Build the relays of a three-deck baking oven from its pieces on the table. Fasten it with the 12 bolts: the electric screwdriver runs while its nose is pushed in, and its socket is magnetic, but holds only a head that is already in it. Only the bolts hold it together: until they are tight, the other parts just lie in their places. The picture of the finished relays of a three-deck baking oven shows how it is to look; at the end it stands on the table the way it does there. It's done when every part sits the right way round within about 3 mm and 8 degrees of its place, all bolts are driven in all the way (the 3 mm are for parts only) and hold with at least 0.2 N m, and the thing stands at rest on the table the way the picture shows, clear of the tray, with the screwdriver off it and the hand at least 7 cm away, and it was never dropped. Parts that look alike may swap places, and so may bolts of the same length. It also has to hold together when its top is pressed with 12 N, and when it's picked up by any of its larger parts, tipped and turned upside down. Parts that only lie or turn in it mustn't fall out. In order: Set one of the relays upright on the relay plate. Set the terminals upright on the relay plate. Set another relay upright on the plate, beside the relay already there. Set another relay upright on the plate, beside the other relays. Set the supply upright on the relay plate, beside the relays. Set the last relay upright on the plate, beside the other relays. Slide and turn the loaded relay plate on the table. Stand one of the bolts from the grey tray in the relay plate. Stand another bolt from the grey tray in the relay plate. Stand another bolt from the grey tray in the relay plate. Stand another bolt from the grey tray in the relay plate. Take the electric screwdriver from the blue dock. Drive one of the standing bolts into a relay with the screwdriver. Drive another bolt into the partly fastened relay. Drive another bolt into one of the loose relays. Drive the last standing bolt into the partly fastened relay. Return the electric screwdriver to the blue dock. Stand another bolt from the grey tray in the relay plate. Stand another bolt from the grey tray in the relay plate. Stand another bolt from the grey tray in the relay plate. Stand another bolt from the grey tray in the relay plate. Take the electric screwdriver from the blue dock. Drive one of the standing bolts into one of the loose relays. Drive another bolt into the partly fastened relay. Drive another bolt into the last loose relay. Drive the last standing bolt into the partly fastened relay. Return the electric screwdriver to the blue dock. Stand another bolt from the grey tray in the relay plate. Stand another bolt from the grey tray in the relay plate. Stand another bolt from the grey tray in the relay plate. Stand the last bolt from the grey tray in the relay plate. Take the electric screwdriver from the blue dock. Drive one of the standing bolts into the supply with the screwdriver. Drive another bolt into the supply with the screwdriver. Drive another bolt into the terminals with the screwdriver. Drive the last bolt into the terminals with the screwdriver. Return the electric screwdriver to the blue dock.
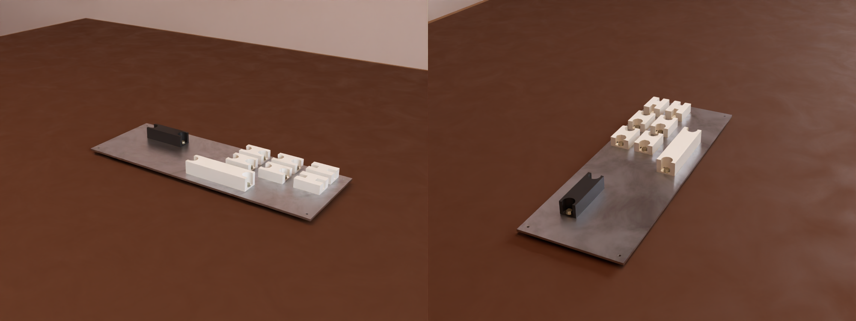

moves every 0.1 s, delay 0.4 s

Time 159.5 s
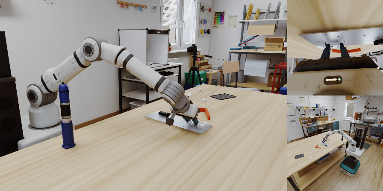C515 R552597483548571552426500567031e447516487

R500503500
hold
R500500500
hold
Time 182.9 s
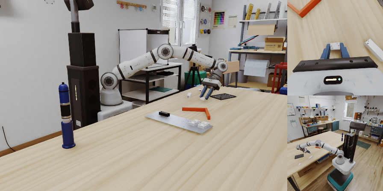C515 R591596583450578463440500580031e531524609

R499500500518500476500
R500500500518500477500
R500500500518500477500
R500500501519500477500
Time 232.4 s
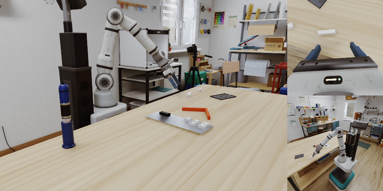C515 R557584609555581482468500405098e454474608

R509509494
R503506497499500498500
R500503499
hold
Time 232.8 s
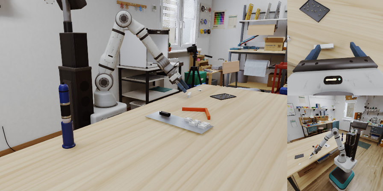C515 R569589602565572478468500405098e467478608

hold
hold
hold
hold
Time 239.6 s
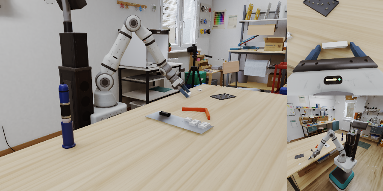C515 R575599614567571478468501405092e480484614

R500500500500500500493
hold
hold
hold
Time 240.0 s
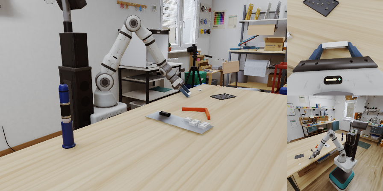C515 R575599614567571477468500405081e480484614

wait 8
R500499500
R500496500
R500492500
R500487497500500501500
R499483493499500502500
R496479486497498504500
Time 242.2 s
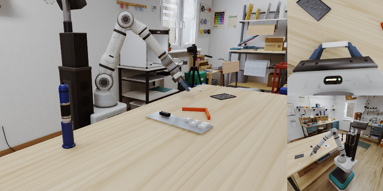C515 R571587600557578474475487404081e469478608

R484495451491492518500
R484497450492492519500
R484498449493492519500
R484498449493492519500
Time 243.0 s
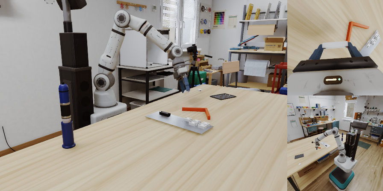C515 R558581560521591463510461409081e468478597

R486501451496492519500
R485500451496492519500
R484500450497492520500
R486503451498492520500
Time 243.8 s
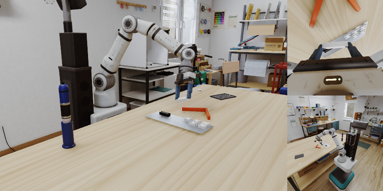C515 R546580518481587454552469421081e482487581

R490511460500494516500
R493513470500496512500
R494513479500497508500
R497512488499498505500
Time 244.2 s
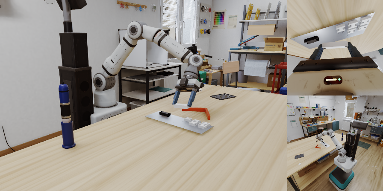C515 R541583498463579450567485427081e491496570

R498509495
R500505499500500500500
hold
hold
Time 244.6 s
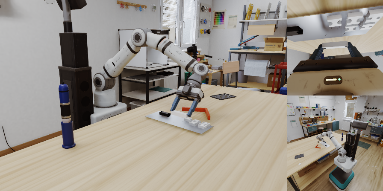C515 R537588485452571448573499431081e496505562

hold
hold
hold
hold
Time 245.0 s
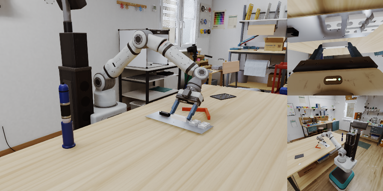C515 R537591483452570448573500432081e497507561

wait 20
R500501500
R499502500
R499504500
R499506500501500499500
R499507500
R499507500
R499506501
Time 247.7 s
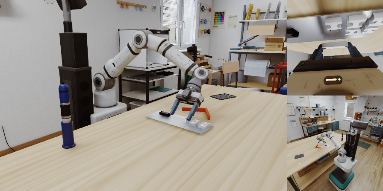C515 R537591483452570448573500432081e497507561

R499506501
R500505500
R500506500
R500505500
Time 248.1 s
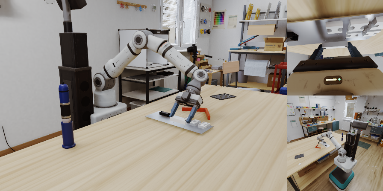C515 R536594483452571449573500432081e497508560

R499504500
R500500500
hold
hold
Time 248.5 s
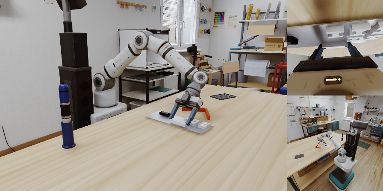C515 R536597483452571448573500432081e498509560

hold
hold
hold
hold
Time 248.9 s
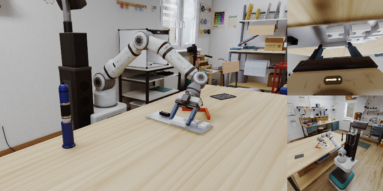C515 R536597483452571449573500432081e498509560

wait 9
R500500500500500500514
R499500500500500500504
R499499500
R500497500
R500495500
R500492500
R500489500
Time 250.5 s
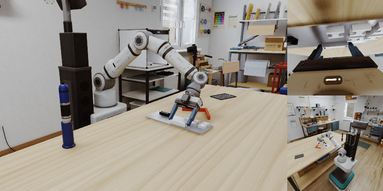C515 R536597483452571449573500432084e498509560

R500487500
R500488500
R500490500
R500493500
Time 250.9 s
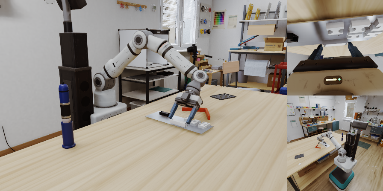C515 R536594483452571449573500432085e497508560

hold
hold
hold
hold
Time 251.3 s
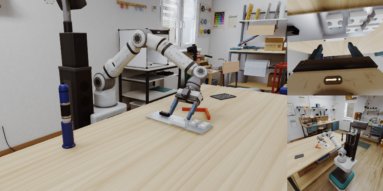C515 R536590483452571449573500432085e496506561

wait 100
R500498500
R500495500
R500492500
R500491501
R500492501
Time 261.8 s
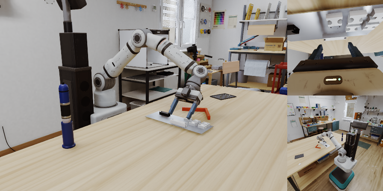C515 R536589483452571449573500432085e496506561

R500493500
hold
hold
hold
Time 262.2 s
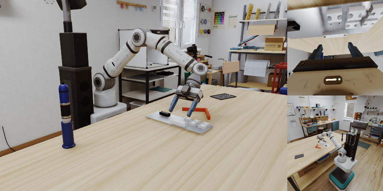C515 R536586483452571449573500432085e495505562

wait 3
B501500500
B505500500
B510500500
B515500500
B520500500
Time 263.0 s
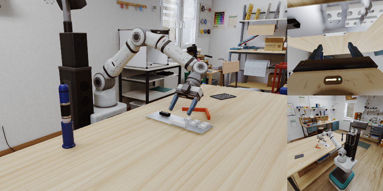C515 R536585483452571449573500432085e495504562

B525500500
B530500500
B535500500
B539500500
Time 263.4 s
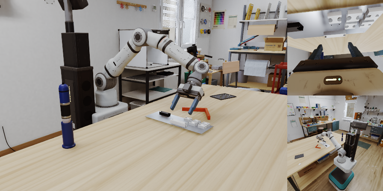C515 R538585486452571449573500432085e497504565

B544500500
B548500500
B551500500
B554500500
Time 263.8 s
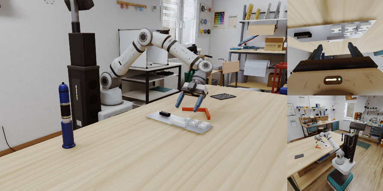C515 R546585495452571449573500432085e505504574

B558500500
B560500501
B562500501
B563500501
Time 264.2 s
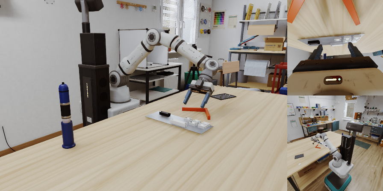C515 R559585510452571449573500432085e518504589

R501499501 B564500501
B565500501
R500500501 B566500501
B566500501
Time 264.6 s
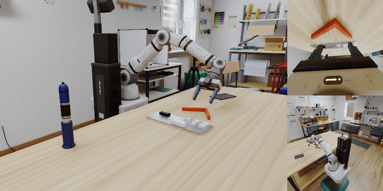C515 R575585529452571449573500432085e534504608

B565500501
B563500501
B562500501
B560500501
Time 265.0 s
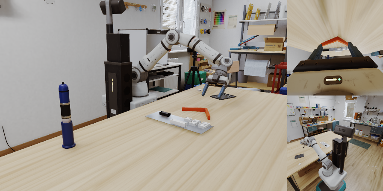C515 R592585551452571449573500432085e551504629

B558501501
B555501501
B552501501
B548501501
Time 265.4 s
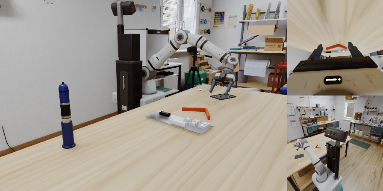C515 R609585571452571449573500432085e568504650

B544501501
B541501500
B536501500
R499500499 B531501499
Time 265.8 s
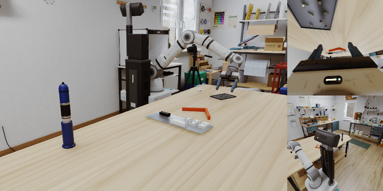C515 R625585589452571448573500432085e583504668

B526501499
R498499498 B522501498
B516501498
R499500499 B511501498
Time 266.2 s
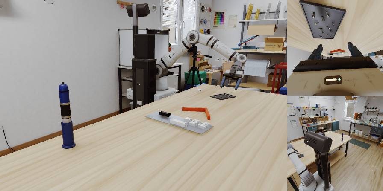C515 R636585603452571448573500432085e594504681

hold
hold
hold
hold
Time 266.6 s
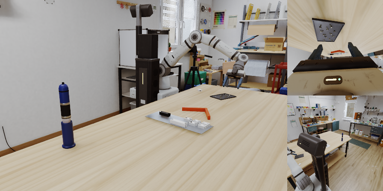C515 R642585610453571448574500432085e600504688

hold
hold
hold
hold
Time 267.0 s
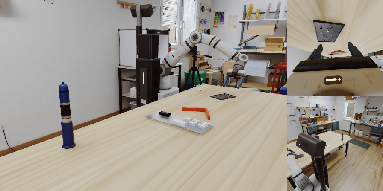C515 R643585610453571448574500432085e601504689

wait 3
B500500500
hold
R500500500500500500494
R498500502500500498500
R495500505501501494493
R490500511503503488495
R485501516505505482493
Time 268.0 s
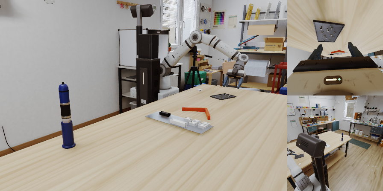C515 R643585610453571448574500432085e601504689

R480501521506506476495
R476501525508507472493
R473502528510509470500
R473504529511510470495
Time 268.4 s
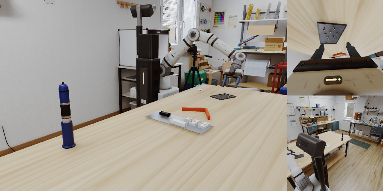C515 R640585613460578451571493430070e597500691

R473504530513510471500
R473503529514509471495
R474502527515509473500
R476503526515509475500
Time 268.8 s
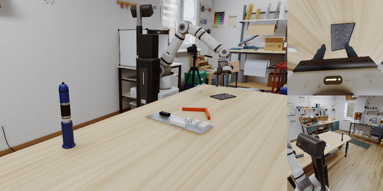C515 R630586624490593464556475421059e579486698

R477504526515509476495
R476504527517509475500
R476503527518508476500
R478505524517507477500
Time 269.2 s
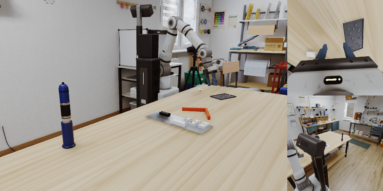C515 R619588636525595481533473410053e560477706

R481507521515506480500
R487510515511504486500
R493511510507502491500
R497510506504501496500
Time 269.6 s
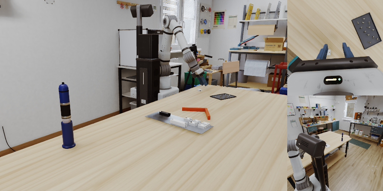C515 R608589647555583497514487402048e550475710

R498506502
R499503501
hold
hold
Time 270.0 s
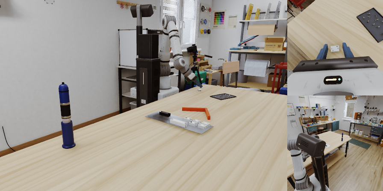C515 R603593653570571504507499400048e548476704

hold
hold
hold
hold
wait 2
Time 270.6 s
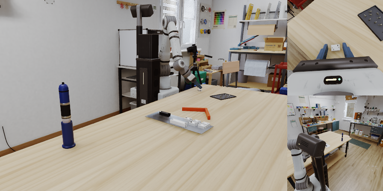C515 R603595653570571505507500400048e548477702

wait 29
R500501500
R501504499
R500506499
R500507499500499499500
R499507500
R500508500
R500506500
R501503500
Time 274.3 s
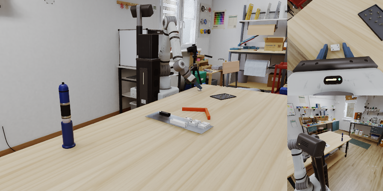C515 R603596653570571505507500400048e549477701

hold
hold
R500500500500500500493
hold
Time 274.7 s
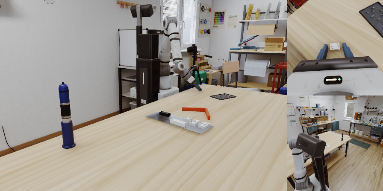C515 R603599653571570505508500400048e549478697

hold
hold
R500500500500500500493
hold
R500500500500500500493
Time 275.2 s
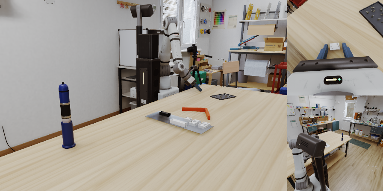C515 R603599653571570505508500400042e550479697

hold
R500500500500500500493
hold
hold
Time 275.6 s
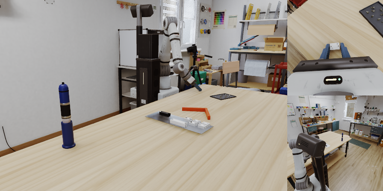C515 R603599653571570505508500400031e550479697

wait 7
R500498500
R500497500500500501500
R500495500500500503500
R500494500499500506500
R500494500499500511500
R500496501499500517500
